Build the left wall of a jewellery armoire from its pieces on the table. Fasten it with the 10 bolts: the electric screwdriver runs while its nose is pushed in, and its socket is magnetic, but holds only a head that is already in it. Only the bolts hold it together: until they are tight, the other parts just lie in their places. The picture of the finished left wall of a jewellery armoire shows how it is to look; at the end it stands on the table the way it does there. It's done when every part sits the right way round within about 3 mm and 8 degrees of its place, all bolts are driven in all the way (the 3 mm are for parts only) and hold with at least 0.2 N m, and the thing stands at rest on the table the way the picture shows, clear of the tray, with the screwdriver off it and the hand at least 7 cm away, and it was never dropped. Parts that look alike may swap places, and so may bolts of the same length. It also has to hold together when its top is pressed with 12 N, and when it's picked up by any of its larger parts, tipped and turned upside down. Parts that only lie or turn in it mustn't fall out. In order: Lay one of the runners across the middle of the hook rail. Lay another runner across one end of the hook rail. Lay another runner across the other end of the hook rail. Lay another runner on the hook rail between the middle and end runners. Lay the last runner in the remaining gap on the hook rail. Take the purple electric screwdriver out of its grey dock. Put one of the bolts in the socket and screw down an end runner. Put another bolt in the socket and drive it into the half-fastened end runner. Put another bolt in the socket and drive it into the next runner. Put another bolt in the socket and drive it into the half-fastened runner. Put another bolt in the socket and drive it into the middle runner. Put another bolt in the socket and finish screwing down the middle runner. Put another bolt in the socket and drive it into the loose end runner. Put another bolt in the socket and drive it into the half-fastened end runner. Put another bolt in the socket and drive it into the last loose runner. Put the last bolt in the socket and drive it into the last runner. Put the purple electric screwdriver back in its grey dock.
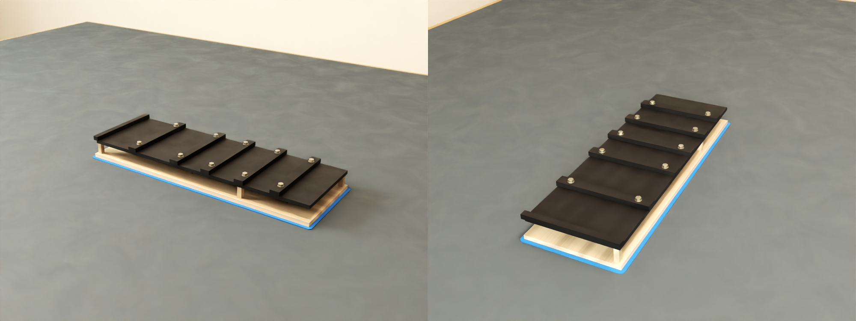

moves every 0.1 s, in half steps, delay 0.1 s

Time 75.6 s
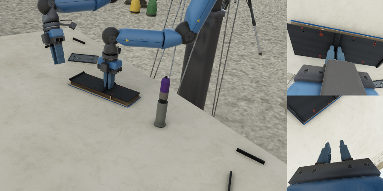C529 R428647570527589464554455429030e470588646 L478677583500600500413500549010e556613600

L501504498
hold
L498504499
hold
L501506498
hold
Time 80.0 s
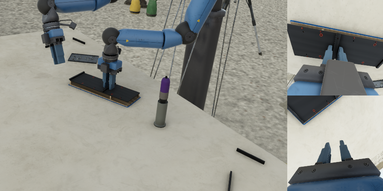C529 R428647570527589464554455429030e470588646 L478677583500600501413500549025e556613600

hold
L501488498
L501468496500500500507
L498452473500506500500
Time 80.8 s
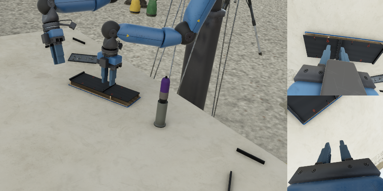C529 R428647570527589464554455429030e470588646 L478667572500600500417500556030e554612596

L499496396498522499500
L501496397500522500500
L501498397500522500500
L501498397497522500500
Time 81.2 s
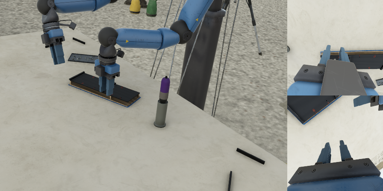C529 R428648569527589464554455429030e470588646 L478667549500600501428500569030e548608587

L501498397497522500500
L501498397500522500500
L502496396500522500500
L508496395499524502500
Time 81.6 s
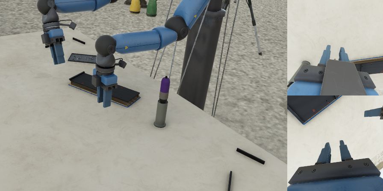C529 R428647569527589464554455429030e470588646 L478667526501600501441500580030e541600574

L516496394499526502500
L534498400497528500500
L552498409497530500500
L570502425500532500500
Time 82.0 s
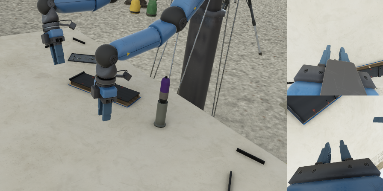C529 R428648569527589464554455429030e470588646 L482666503501600500458500591030e536587558

L584504443500532500500
L597504466500532500500
L602500485498530499500
L604498502497526500500
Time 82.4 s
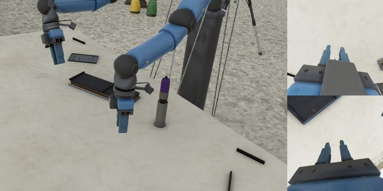C529 R428648569528589464554455429030e470588646 L500667490501600501481499598030e545589553

L606500513500522500500
L605502518500522500500
L601504519500522500500
L600506521501522498500
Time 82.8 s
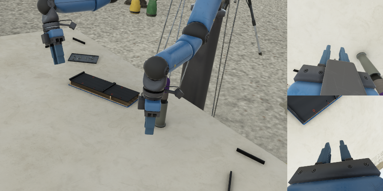C529 R428647569528589464554455429030e470588646 L523667492500600500500500600030e560603562

L601504519500522497500
L601502519498522499500
L602500518500522500500
L603498516501522498500
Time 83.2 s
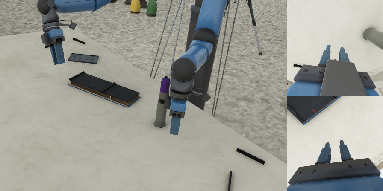C529 R428648569528589464554455429030e470588646 L545668496500600500516500599030e572610572

L602498515501522498500
L602500515501522498500
L603504516500522500500
L606504516498522499500
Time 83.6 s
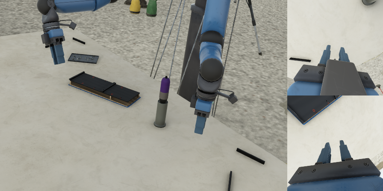C529 R428647569528589464554455429030e470588646 L568668499501600500533500594030e580613578

L608500517500522497500
L608500517501522498500
L607502519500522500500
L604504519500522500500
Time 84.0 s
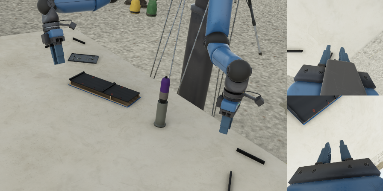C529 R428647569528589464554455429030e470588646 L592668503501600500548500587030e586615582

L602504518500522497500
L597512511500518497500
L589522505501514498500
L571528496500510500500
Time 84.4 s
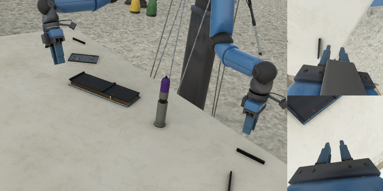C529 R428647569527589464554455429030e470588646 L614670507501600500562500579030e591615583

L547528488
L524520488500502497500
hold
hold
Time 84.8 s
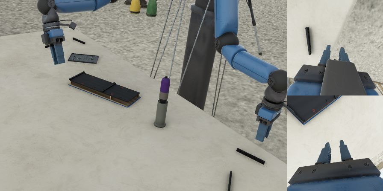C529 R428647569527589464554455429030e470588646 L625675505501600500565499576030e595613579

hold
L500500500
hold
hold
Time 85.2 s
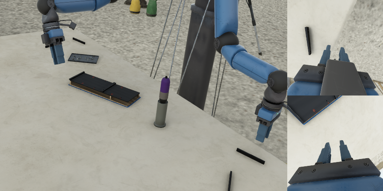C529 R428648570527589464554455429030e470588646 L625676505501600500565499576030e595613579

hold
hold
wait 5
L496500495
L486502482
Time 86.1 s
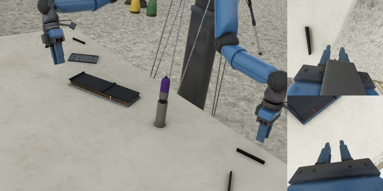C529 R428648569527589464554455429030e470588646 L625676505501600500565499576030e595613579

L474504468500498500500
L463506449500496500500
L457508442
L460508447499498502500
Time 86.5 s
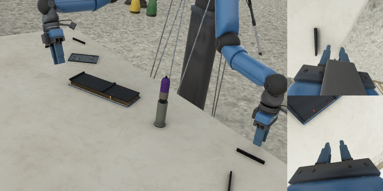C529 R428647570527589464554455429030e470588646 L620677498501600500564499577030e594611574

L470512460499496502500
L484520478
L495522494500500500500
L502512501
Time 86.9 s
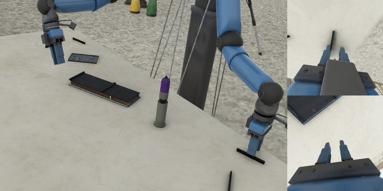C529 R428648569527589464554455429030e470588646 L613680489501600500563499578030e594607566

L505506506
L507504508
L506500505
L505498506
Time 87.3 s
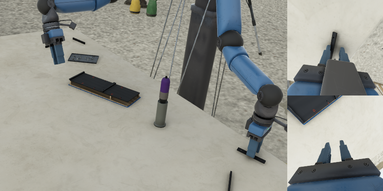C529 R428648570527589464554455429030e470588646 L614682490501600500563499578030e594608566

L504498508
L505496506
hold
L498498499
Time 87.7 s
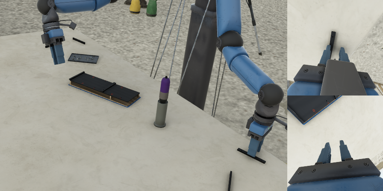C529 R428648569527589464554455429030e470588646 L615681491501600500563499578030e594608567

L494500495
L490500490
L490502487
L493506490
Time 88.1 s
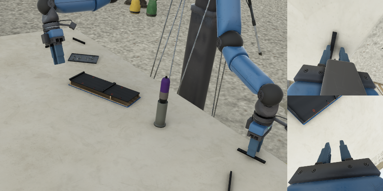C529 R428648569527589464554455429030e470588646 L614681490501600500563499578030e594608566

L496510495
L500508497
L501506498
L500504500
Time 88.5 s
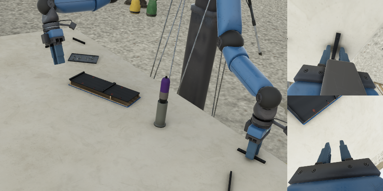C529 R428648569527589464554455429030e470588646 L613683488501600500563499578030e594607564

hold
hold
hold
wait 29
R504502498 L500498500500500500470
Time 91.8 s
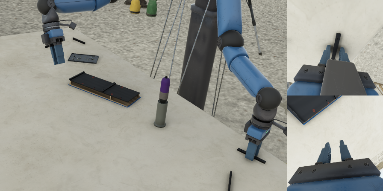C529 R428648569527589464554455429030e470588646 L613684488501600500563499578030e594607564

R518512493497500498500
R533524487494500495500
R549538485489500491500
R563546480486500489500
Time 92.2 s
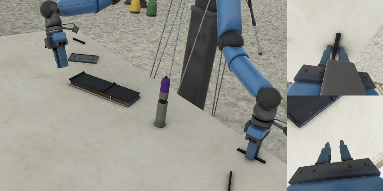C529 R433651567530587461553451431030e471590646 L613683488501600500563499578021e594607564

R573552478484500488500
R575554472483500487500
R572554472484500488500
R563550477486500489500 L500494500
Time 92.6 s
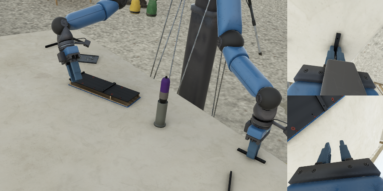C529 R449663562538579451548438438030e478595648 L613683488501600500563499578010e594607564

R547540485489500491500 L500474500
R529528492492500494500 L493454502
R515512497 L471438505504494498500
L445436513509488494500
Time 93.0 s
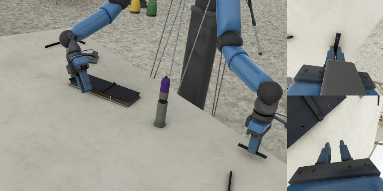C529 R458671559542573446544431443030e480596647 L612676489501600500562499578010e593607565

L421456520512486491500
L407480527513482493500
L400494529513480493500
L400496529513480493500
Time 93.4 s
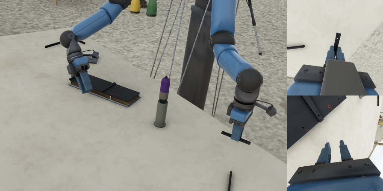C529 R458671559542573446544431443030e480596647 L594668493507599509552489585010e587609568

R500500500 L401496530516482492500
L400498529516482495500
L397500527516480495500
L396502524516480495500
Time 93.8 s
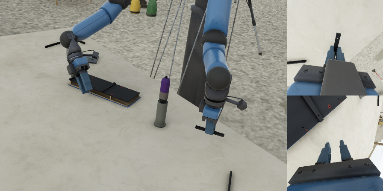C529 R458671559542573446545431443030e480596646 L572668499510597521538477589010e579608566

L395500522515480497500
L396500524515480497500
L398500525515480497500
L398496528514480498500
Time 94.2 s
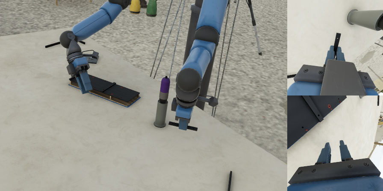C529 R458671559542573446544431443030e480596646 L551668504510594532525466591010e570604561

L399492526514480498500
L398488525513478500500
L398486528513476500500
L398486531512476501500
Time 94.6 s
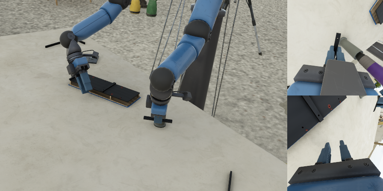C529 R458671559542573446544431443030e480596647 L526667510506589544508455589010e559597555

L397484532510474503500
L396480534510472503500
L400474535509470502500
L405470538506470502500
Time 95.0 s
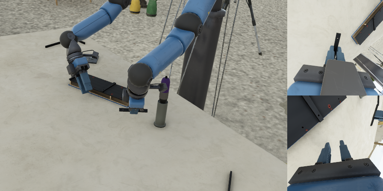C529 R458671559542573446544431443030e480596647 L503663518496586552491448585010e549591552

L413470551508468503500
L425470566512468504500
L444472580515468507500
L458474591518470509500
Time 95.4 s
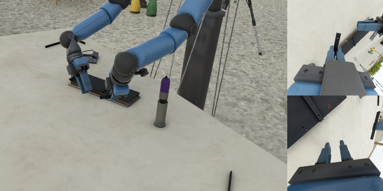C529 R458671559542573446544431443030e480596646 L485656530482582554472443577010e545593558

L473480601521474511500
L485482605520476513500
L493482608520478513500
L496482608522482514500
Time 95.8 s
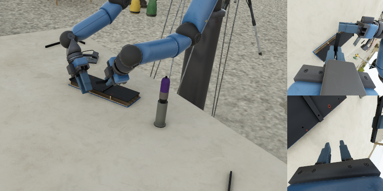C529 R458671559542573446544431443030e480596646 L480652552464572560463430562010e554606573

L493484601523486515500
L489488590522488517500
L481492571521492516500
L478494549517498513500
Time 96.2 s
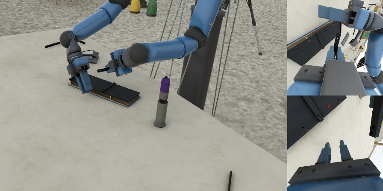C529 R458671559542573446544431443030e480596646 L477649573451557566466418546010e564614588

L486498522510500507500
L495500506
hold
hold
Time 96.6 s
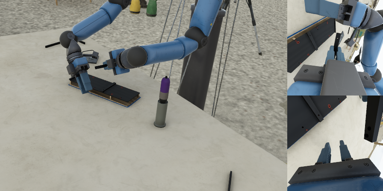C529 R458671559542573446544431443030e480596646 L475649578448550569470414540010e565614590

hold
hold
hold
hold
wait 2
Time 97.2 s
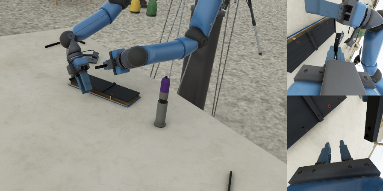C529 R458671559542573446544431443030e480596647 L475649578448550569470414540010e565614590

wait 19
R499498502
R487498517505502504500 L506502499491508496500
R472498537511502509500 L511506499480520487500
R461492564513506510500 L517508498467530480500
R456484587514512511500 L520512497455538476500
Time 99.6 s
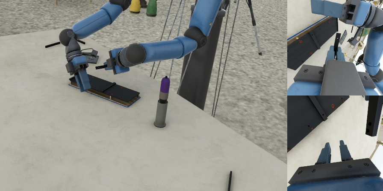C529 R455671563539576448546435440030e481598649 L476649577455558568469418549010e563614589

R459476600513518510500 L521514496450544477500
R462468599511522506500 L523514493447546480500
R464470596511522506500 L523514490447548487500
R465472594511522506500 L521510489449550491500
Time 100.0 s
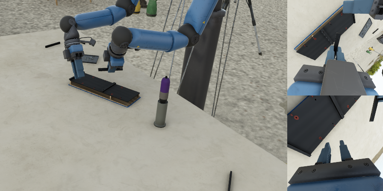C529 R446666583528583451541444428030e488608665 L480653576486585551479447582010e556611588

R464474596510522503500 L519512489452554496500
R461474596510522503500 L516514489456558502500
R460474595512522504500 L516514489462560506500
R459474597512522504500 L517512491468564508500
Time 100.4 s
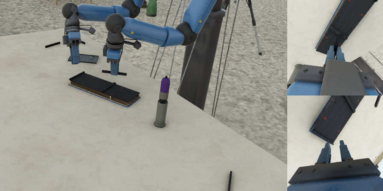C529 R438660604517587454530451418030e494613675 L484655574503598519515480597010e555612593

R460476598512522501500 L516512492477568510500
R462476599512524501500 L516514495487570507500
R463478600513524503500 L517518498495572504500
R465482602513522503500 L516518499499572502500
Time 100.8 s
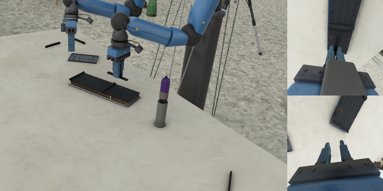C529 R429654625507591459516459410030e496614682 L488658572501600500562499579010e561614598

R465486602512522501500 L516518499500572500500
R463490600513524500500 L517518498500572500500
R461494601513524500500 L518520499500572500500
R461500601513522500500 L517518501500572500500
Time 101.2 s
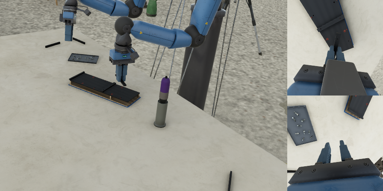C529 R422651648500594467500467406030e497615686 L492662572501600499594500534010e565615599

R462504602514522498500 L517518501500572500500
R461506604512522497500 L516520499500572500500
R460510605511524499500 L516524499500568500500
R460514605511524499500 L514528501500560500500
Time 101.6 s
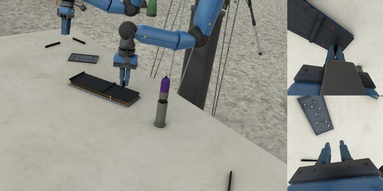C529 R413651670496597476483476404030e492614690 L495667572501600499598499480010e569616600

R461518604512522497500 L510536500500538500500
R463520600512522497500 L504538498499518502500
R462522599512522497500 L501526498
R462522599512522497500
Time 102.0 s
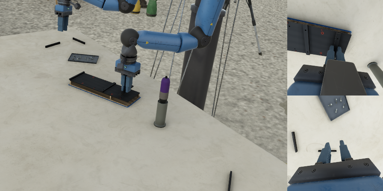C529 R405655693495599485466484407030e486612695 L497674571500600499587499451010e572617601

R462520599511522496500
R465520599511522496500
R466520600512522494500
R471518597512522494500
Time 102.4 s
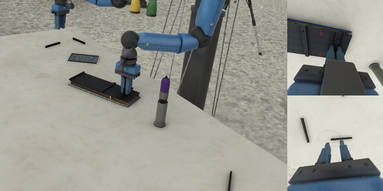C529 R397660714497600494451493413030e476607701 L497675571500600499587499451010e572617601

R476512577508518496500
R481508554505512496500
R490504530
R497500510502502501500
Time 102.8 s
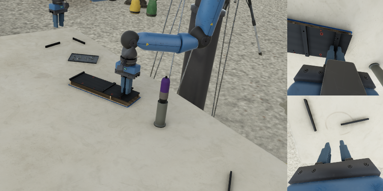C529 R391663732501600500440500420030e467600708 L497675571500600499587499451010e572617601

hold
hold
hold
hold
